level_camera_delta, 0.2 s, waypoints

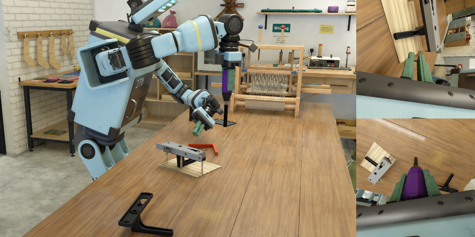R 174 234 1402, 0 100 0, 28 0 -96, 34. L 89 525 1823, -39 49 -78, -67 -73 -13, 8. Base. Camera 637, 0 24 97, 100 -1 0

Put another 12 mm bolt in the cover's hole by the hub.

R500499500500500500466 L487495452479514478492 B500500500
